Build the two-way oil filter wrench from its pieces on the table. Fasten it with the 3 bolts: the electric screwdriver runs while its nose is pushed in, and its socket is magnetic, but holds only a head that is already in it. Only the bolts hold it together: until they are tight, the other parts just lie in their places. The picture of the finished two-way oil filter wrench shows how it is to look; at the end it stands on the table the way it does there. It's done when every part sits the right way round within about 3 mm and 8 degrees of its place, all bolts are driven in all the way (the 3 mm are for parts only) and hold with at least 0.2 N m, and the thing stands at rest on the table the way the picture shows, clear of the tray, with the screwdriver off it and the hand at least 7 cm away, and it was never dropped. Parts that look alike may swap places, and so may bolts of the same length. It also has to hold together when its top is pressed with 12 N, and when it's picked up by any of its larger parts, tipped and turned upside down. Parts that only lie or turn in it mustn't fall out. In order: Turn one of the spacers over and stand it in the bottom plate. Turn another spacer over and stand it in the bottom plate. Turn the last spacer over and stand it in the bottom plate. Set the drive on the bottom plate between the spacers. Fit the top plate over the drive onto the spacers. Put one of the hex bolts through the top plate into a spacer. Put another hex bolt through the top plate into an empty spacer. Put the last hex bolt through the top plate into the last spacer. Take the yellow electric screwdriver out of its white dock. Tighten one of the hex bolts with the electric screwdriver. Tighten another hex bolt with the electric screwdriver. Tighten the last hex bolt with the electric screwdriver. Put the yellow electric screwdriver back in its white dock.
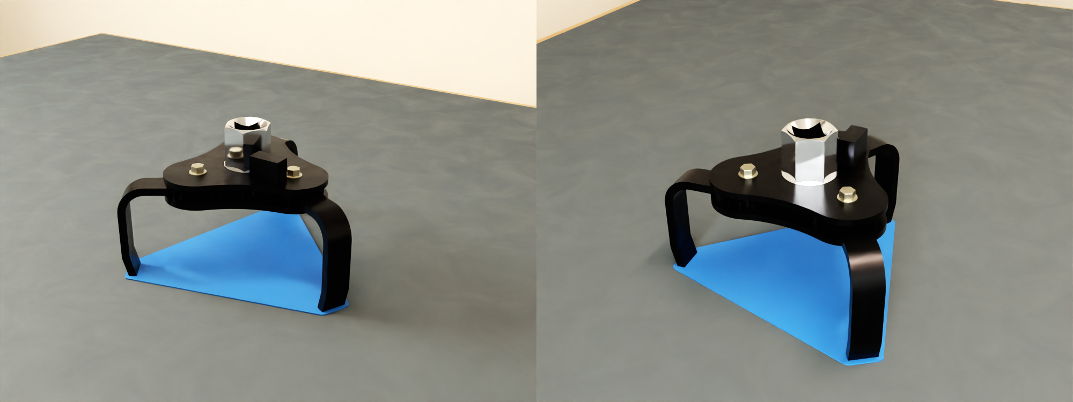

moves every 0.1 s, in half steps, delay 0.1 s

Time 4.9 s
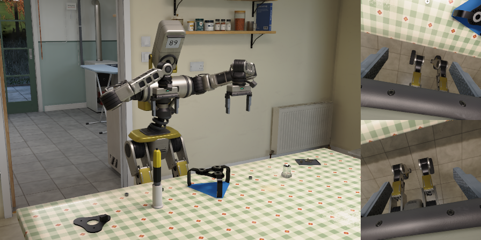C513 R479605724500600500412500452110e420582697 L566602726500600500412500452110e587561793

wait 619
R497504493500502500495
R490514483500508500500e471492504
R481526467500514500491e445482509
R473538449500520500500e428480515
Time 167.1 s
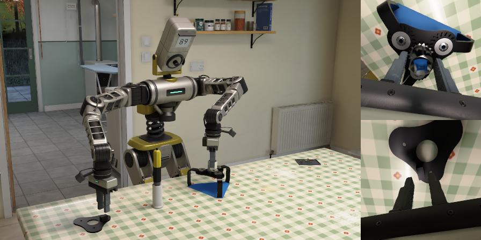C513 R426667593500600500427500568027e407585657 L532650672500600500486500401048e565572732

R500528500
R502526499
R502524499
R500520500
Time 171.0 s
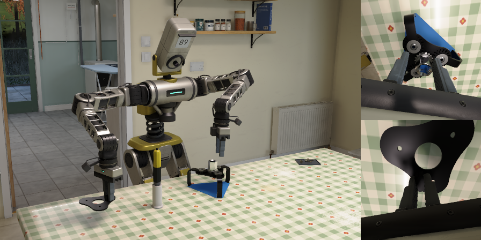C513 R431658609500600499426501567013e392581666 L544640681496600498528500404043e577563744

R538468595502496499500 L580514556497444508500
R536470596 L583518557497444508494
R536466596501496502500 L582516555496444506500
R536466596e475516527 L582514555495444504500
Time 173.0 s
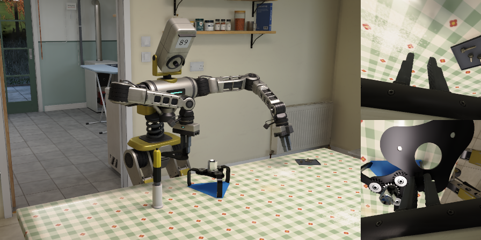C513 R508636675500600501418499557013e441567652 L638655743526594479563500577026e596578816

R609500504500496500500 L588512559497444493500
R607500505e601500521 L587514562497444493500
R601500505500498500500 L584514561497444493500
R592500505499498498500 L582514562499444492500
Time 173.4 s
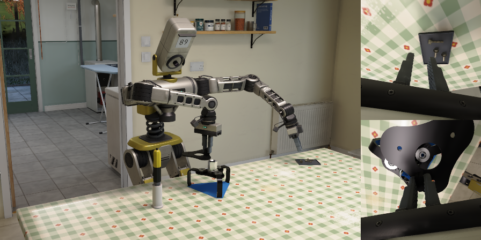C513 R531636676499600501417499556013e463567656 L657658757537592490525500597026e597580815

R565506504 L569520552501452493500
R535514500500498500500 L552528538499464494500
R513514499 L529530522500480496500
L513530510
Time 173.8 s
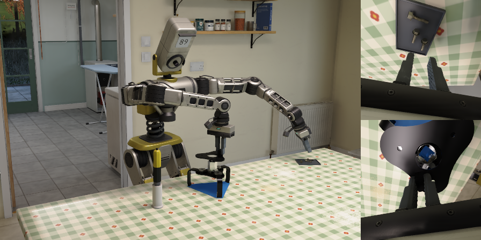C513 R540639677500600501416499554013e472570659 L669664765542591502497500600026e598583809

L503520501
L500508500500500500500
hold
R500498500
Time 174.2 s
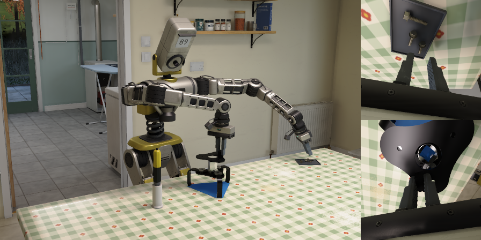C513 R541639677500600501416500554013e472570659 L669667766542591502496500600026e599584807

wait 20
R500502500498500501500
R500510500
R500516500
R500516500499502503500
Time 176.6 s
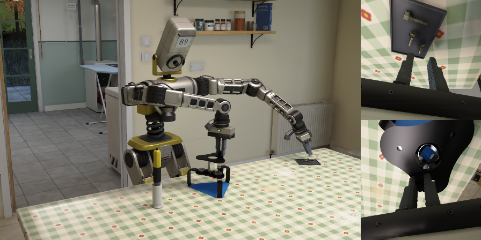C513 R541641677500600501416500554013e472571659 L669667766542591502496500600026e599584807

R498516501
R498514501498500501500
R498510501
hold
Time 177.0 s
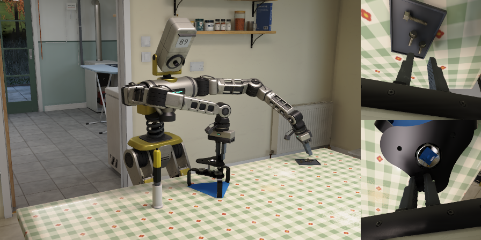C513 R540645677500600500416500555013e473573659 L669667766542591502496500600026e599584807

hold
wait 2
R500504500
R500516500
R500526500
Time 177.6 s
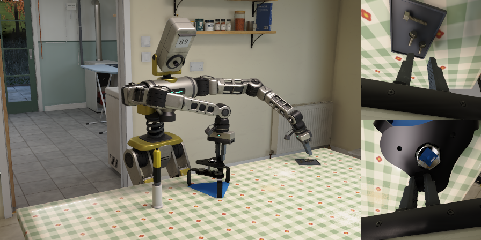C513 R540646677500600500416500555013e473574659 L669667766542591502496500600026e599584807

R500526500
R500522500
R500516500
R500508500
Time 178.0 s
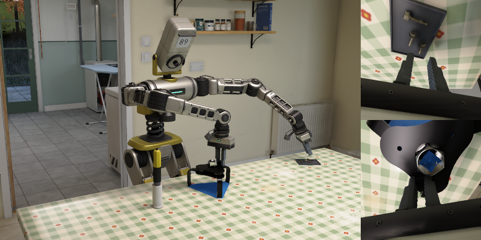C513 R540652677500600500416500555013e474577659 L669667766542591502496500600026e599584807

hold
L500500500
hold
hold
R500502500500500500515
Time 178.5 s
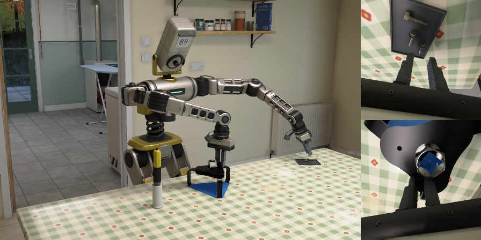C513 R540653677499600500416500555013e474577659 L669667766542591502496500600026e599584807

R500502500500500500511
hold
hold
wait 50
L500500500500500500493
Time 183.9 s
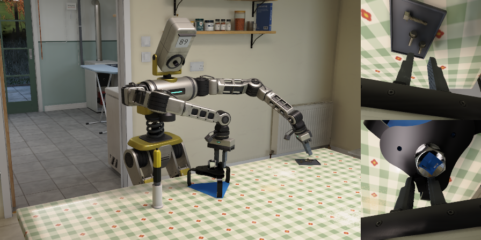C513 R540653677499600500416500555024e474578659 L669667766542591502496500600026e599584807

L500508500
L501520497
L503528497
L502526499
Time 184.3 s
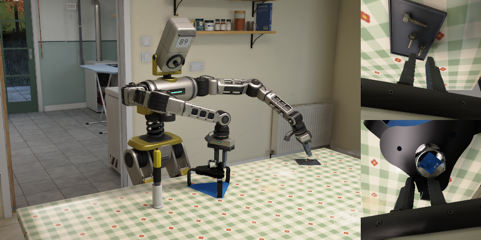C513 R540653677499600500416500555024e474577659 L669670765542591502496500600019e599586805

L500522500
L501518502
L500512500
L500506500
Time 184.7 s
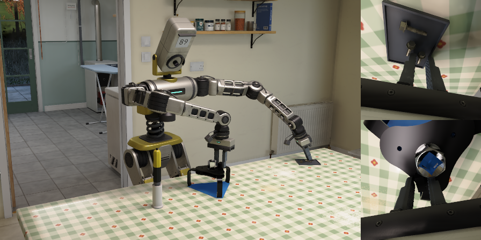C513 R540653677499600500416500555024e474577659 L670674765542591502496500600019e599588804

hold
L500502500500500500481
hold
hold
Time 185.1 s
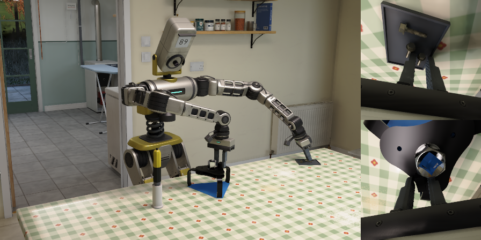C513 R540653677499600500416500555024e474577659 L670674766542591502496499600014e599588804

hold
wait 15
R500498500 L501498497
R500484500 L501484497
R500468500 L499468498499500503500
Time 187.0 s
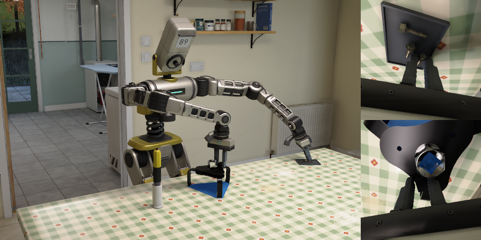C513 R540652677499600500417499555024e474577659 L670673765542591502496500600014e599587804

R500450500 L489448494500498509500
R497440497 L476440485499496513500
R476438485 L451454463498496516500
R453440468e444462481 L429474444499496518500
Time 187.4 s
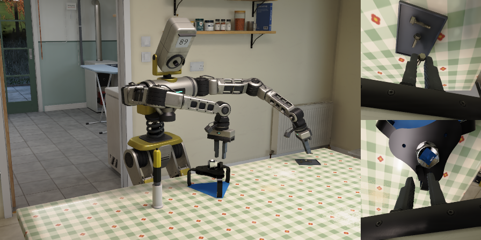C513 R538640675499600500416500555024e470571658 L664662761534594502494500600014e599582807

R440444459502500499500 L419484436501496517500
R433448453 L419486436499496518500
R430448452500500500500 L419486436499496518500
R431448454 L419486436499496518500e504486470
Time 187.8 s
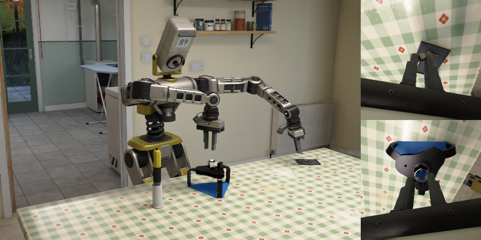C513 R524627666500600500416500555024e453564653 L646659747521598502491499600014e599580804

R433448453 L418488438499498518500
R434448451 L418488438499498518500
R432450451 L418488440500496520500
R433448453 L419484437499496518500e499492459
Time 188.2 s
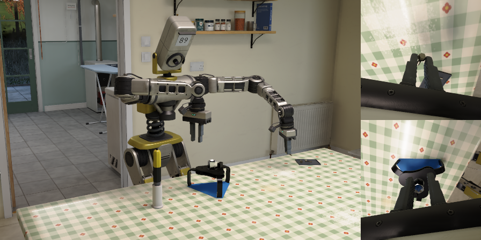C513 R509616655500600500416500555024e437560653 L628656733508600503489498599014e600578796

R437452458e441496511 L418486438499496518500
R447460465 L418484438499496518500
R464470474 L417482436497496519500
R477484482 L418484438499498518500
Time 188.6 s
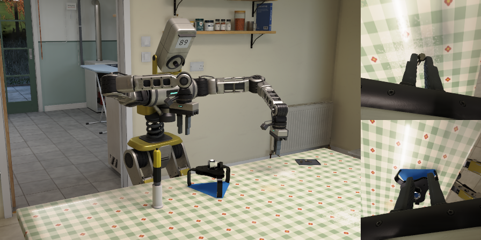C513 R498607647500600500416500555024e426560654 L609652719494600502486498599014e599577786

R490492491 L419484436499498518500
L419484436497496519500
L419484437497496517500
R500500500 L419486436497496517500e485498447
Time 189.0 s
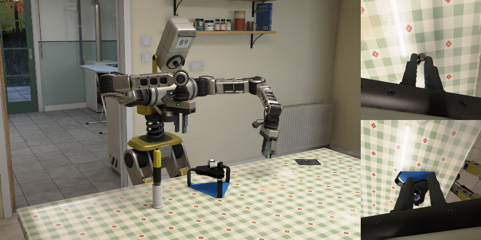C513 R496606646500600500416500555024e425560655 L591649705481598500484497599014e597578775

L420486435497496517500
L421482437497496517500
L419482437497496519500
L419484437497496519500
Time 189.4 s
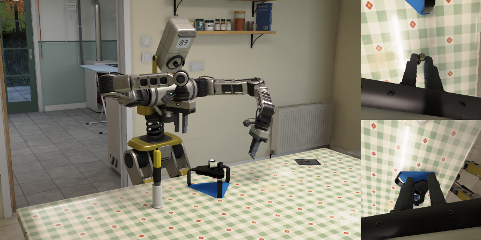C513 R496606646500600500416500555024e425560655 L573645691468595498482496598014e593578763

L419484437497496517500
L420484439497498517500
L419484437497496517500
L419484437497496517500
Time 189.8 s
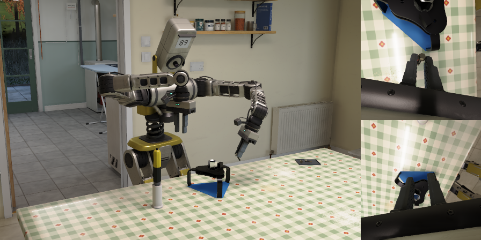C513 R496606646500600500416500555024e425560655 L555642678456590495480496598014e586581751

L419484437497496517500
L425486439497496517500
L435498448498498514500
L450512461499498512500
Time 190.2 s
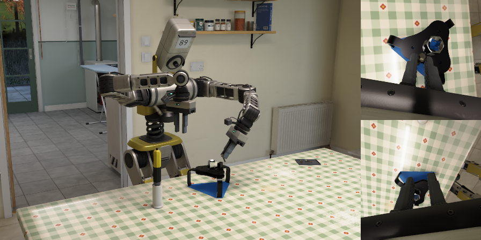C513 R496606646500600500416500555024e425560655 L539639665446584493478494597014e576584740

L472522477
L492526493
L499516498
hold
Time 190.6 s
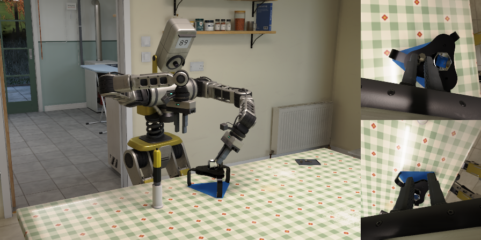C513 R496606646500600500416500555024e425560655 L535644662444582492478494597014e573588737

L500500500
hold
hold
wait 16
L500504500
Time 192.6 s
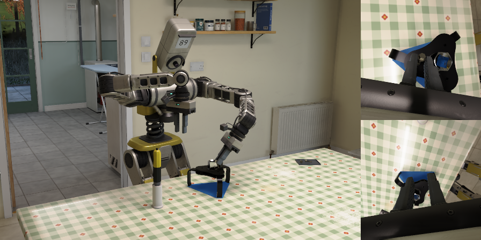C513 R496606646500600500416500555024e425560655 L535644662444582492478494597014e573588737

L500512500
L498518501
L498516501
L500512500
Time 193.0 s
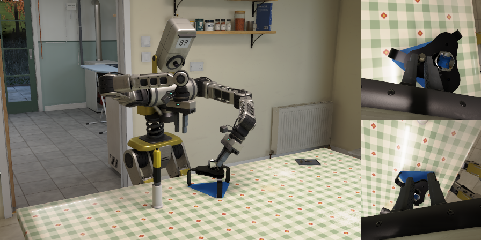C513 R496606646500600500416500555024e425560655 L535647662444582492478494597014e573589737

L500508500
L500506500
L500504500
L498502501
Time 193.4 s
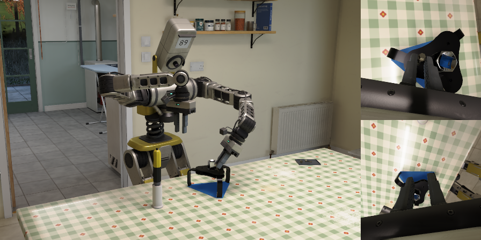C513 R496606646500600500416500555024e425560655 L535648662444582492478494597014e572590737

L497504499
L497504499499500507500
L502502499495500522500
L504500500493500534500
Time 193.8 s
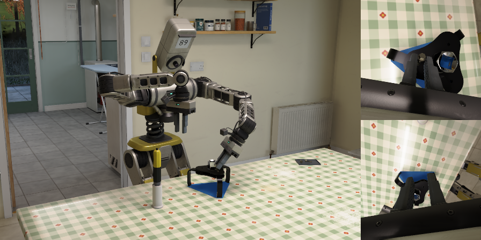C513 R496606646500600500416500555024e425560655 L535649662438578491478494597014e573593738

L505500502492500536500
L505502502493500534500
L505502502494500531500
L504502500495500522500
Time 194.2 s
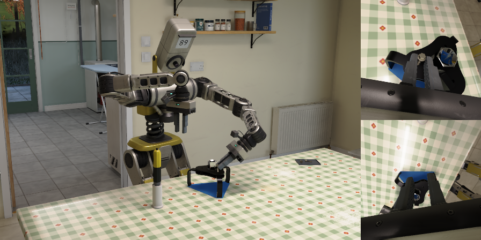C513 R496606646500600500416500555024e425560655 L536649662420559487480494598014e572601739

hold
hold
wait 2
L500502500
L500508500
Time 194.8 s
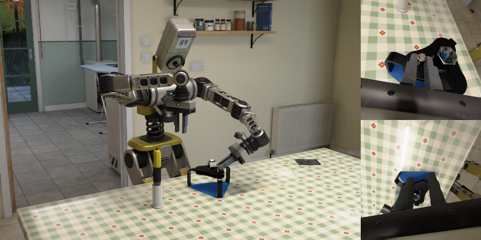C513 R496606646500600500416500555024e425560655 L537649662418555486480494598014e571603739

L500514500501500502515
L500510500501500502505
L500502500500500500500
hold
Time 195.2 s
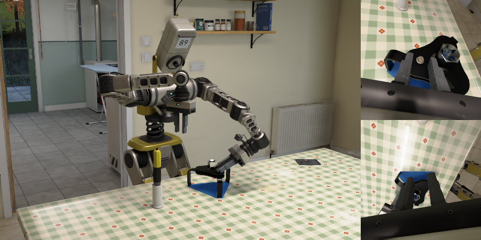C513 R496606646500600500416500555024e425560655 L537651662417555487480494598018e570604739

hold
hold
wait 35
L503488501
L508474503499500498507
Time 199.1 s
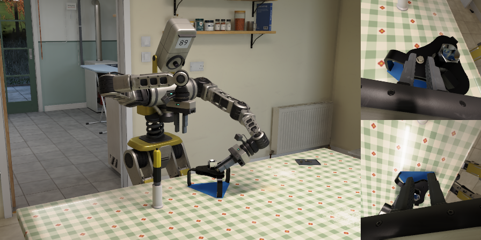C513 R496606646500600500416500555024e425560655 L537651662417555487480494598019e570603739

L517458508500502491500
L526448515503504481500
L547464532504504474500
L569496552503506472500
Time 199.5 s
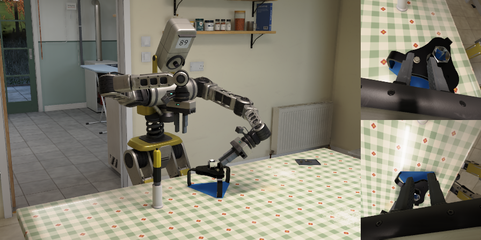C513 R496606646500600500416500555024e425560655 L541641665423563488481495598026e578595743

L581514564503506472500
L582516566503506472500
L582516566505506472500
L581518564504506470500
